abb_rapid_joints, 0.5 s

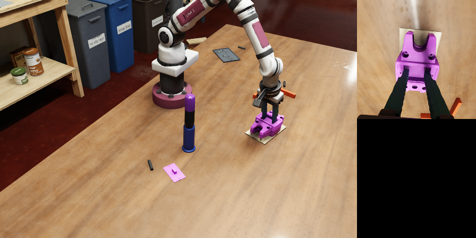R joints 9 41 102 14 45 -116, 422 3 819, 6 26 -96, -97 25 1, 31. Camera 630 -968 1528, -42 68 -61, 85 53 0
MoveAbsJ [8.6,40.7,102.2,14.0,44.7,-115.9], vmax, fine, tool0;
g_MoveTo 30.8;

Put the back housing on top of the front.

MoveAbsJ [8.6,41.0,102.1,14.2,44.5,-115.9], vmax, fine, tool0;
g_MoveTo 44.1;
